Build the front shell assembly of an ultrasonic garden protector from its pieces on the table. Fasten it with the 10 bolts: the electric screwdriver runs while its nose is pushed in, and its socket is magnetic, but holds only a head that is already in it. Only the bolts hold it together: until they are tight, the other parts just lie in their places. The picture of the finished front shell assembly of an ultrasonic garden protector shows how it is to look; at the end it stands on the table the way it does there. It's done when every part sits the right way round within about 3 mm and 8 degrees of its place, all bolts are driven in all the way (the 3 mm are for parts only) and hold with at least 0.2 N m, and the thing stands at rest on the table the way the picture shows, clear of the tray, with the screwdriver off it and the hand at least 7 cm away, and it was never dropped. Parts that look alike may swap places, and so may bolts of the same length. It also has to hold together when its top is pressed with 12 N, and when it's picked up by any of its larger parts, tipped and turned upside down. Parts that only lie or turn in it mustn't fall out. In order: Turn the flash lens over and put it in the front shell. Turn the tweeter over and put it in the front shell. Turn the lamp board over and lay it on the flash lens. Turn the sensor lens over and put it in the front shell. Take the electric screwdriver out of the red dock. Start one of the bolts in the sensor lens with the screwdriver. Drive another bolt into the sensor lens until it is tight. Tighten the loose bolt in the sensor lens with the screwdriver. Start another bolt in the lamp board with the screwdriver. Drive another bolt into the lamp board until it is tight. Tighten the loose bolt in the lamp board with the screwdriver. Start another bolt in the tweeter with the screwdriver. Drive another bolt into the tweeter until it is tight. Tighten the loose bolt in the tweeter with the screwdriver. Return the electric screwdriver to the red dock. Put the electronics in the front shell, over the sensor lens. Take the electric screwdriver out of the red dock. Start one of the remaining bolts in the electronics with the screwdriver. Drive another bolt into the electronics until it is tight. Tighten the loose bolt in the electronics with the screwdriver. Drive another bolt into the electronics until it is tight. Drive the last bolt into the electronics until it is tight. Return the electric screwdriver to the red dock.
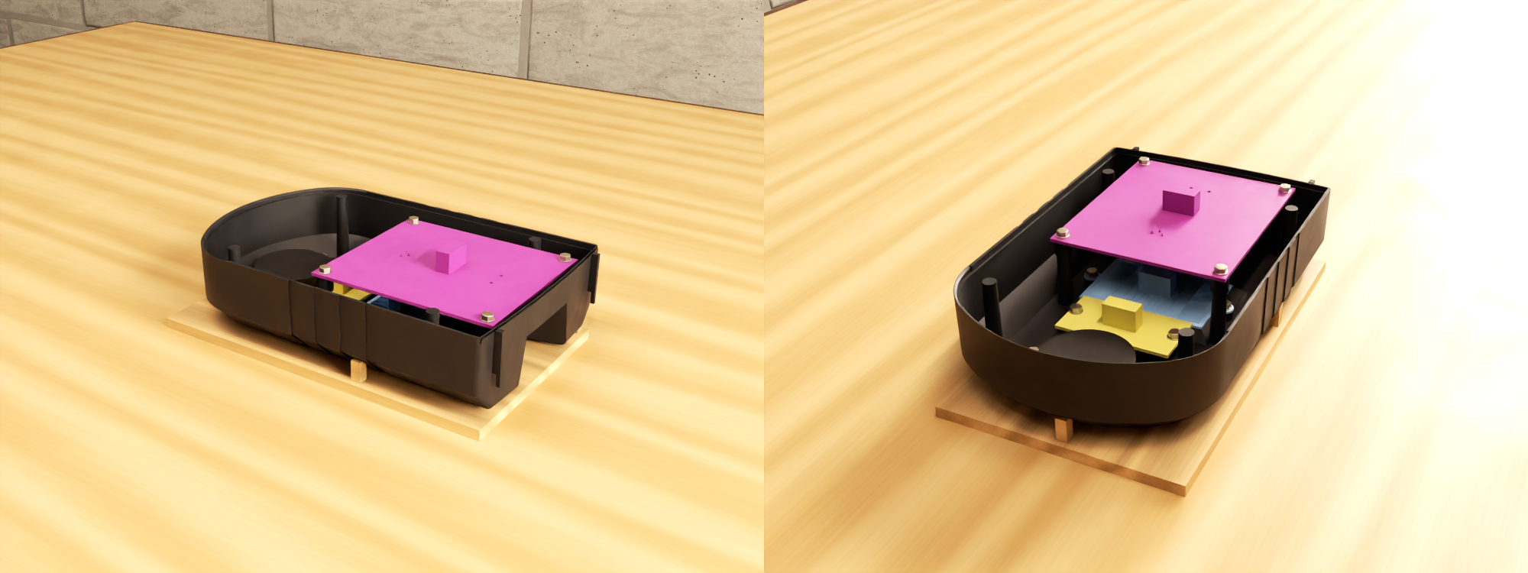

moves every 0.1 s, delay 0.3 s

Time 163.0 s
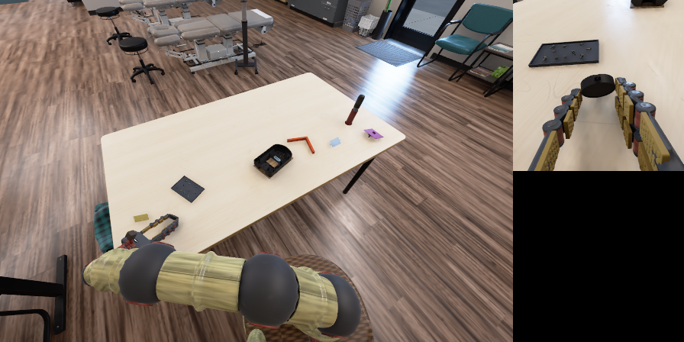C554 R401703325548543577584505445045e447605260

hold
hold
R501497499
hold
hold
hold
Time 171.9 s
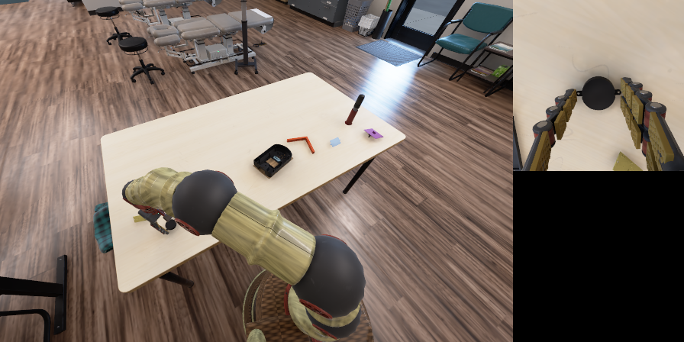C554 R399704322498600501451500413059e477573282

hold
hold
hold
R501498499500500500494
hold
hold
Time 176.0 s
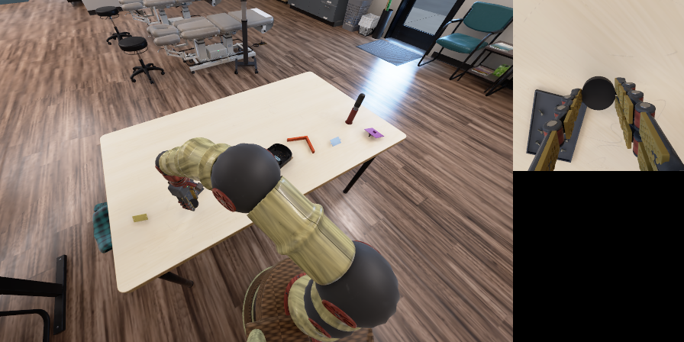C554 R427690343498600500475499403044e495561287

R542490531501488499500
R542491532500489500500
R543491532501489500500
R544493532501488500500
R544493532501488499500
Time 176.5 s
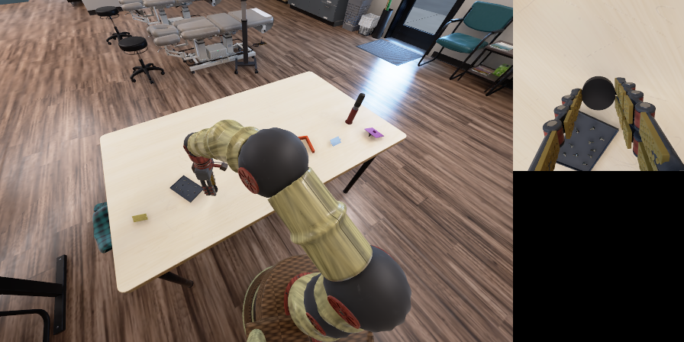C554 R447686359498600500495499400044e505558292

R545494533500488499500
R545495534501488499500
R546497535501488500500
R546498534501488500500
R546498534501487499500
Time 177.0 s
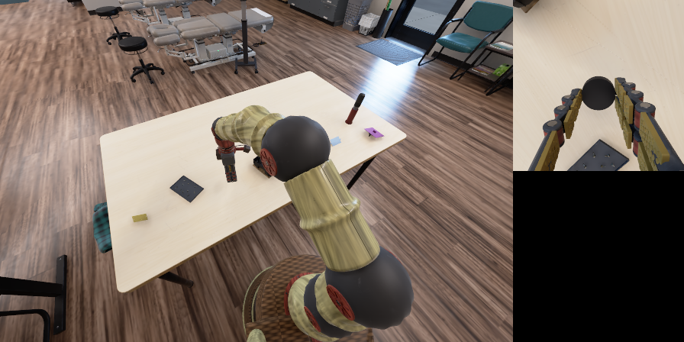C554 R469683375498600499516499401044e514557298

R546499534501487499500
R545501534501488499500
R544502533501488500500
R543502532501488500500
R543502531501489500500
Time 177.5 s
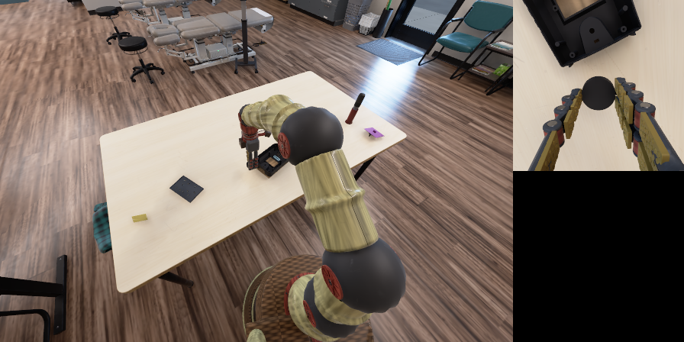C554 R492682393498600499537500407044e522560307

R542503531501489499500
R541503530501489499500
R539504528501489500500
R536504525501490500500
R531503522501492500500
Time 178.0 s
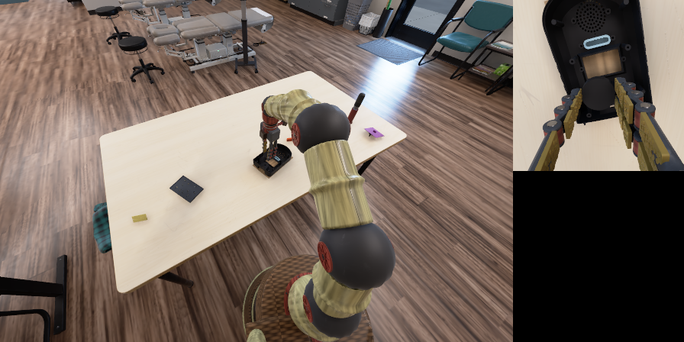C554 R512684408498600499554500416044e530565317

R524502517501494499500
R516500511501496499500
R508500505500497500500
R503499502
hold
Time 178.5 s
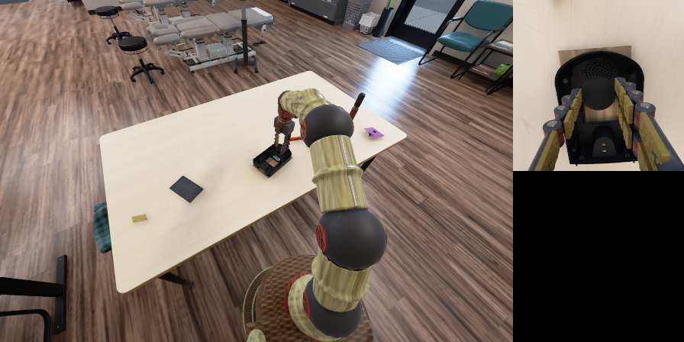C554 R530687421499600499568500427044e536572326

hold
hold
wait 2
R501498499
hold
hold
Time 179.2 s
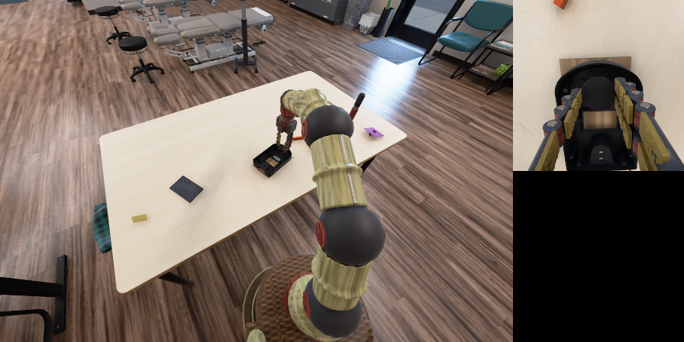C554 R532687423499600498570500429044e537574327

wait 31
R500499499
R500501499
R500504498
R500508498500500499500
R500511499
R500513499
R501513499
R501513499
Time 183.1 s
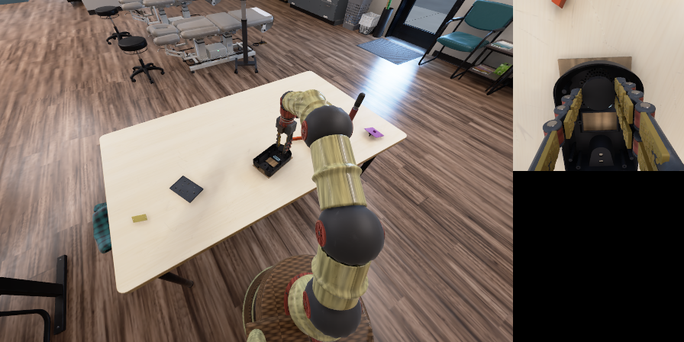C554 R532689423499600498570499428044e537574328

R501512499
R500508499
R500504499
hold
hold
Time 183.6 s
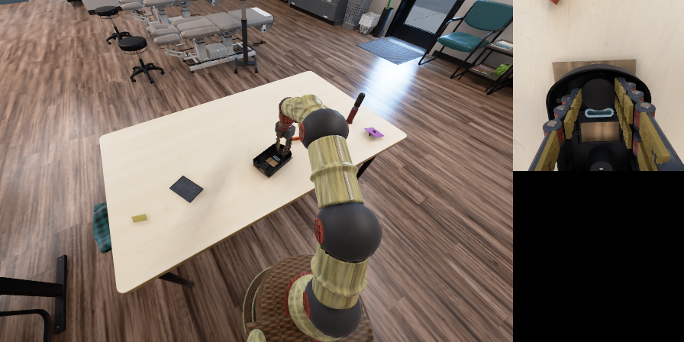C554 R532697423500600498570499429044e537578330

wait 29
R501499499
hold
R501500499
R501501499
R501501499
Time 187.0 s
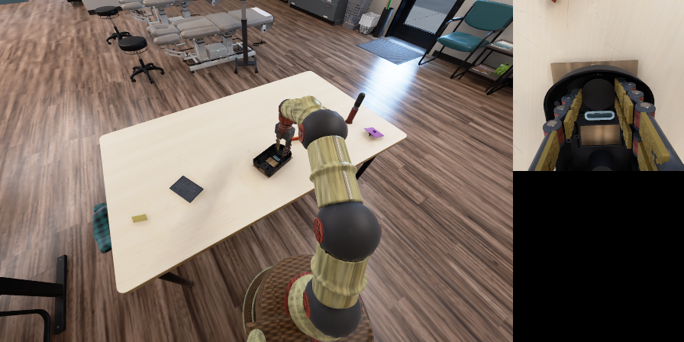C554 R532698423500600498570499428044e537579330

R501501499
R500501499
R500501499
R501498499
hold
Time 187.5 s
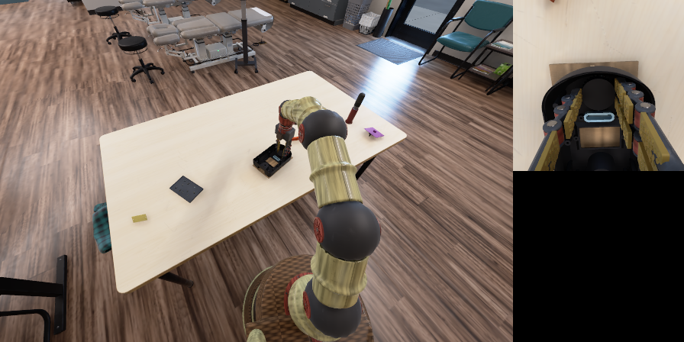C554 R532700423500600498570499428044e537579331

R500498499
hold
hold
hold
hold
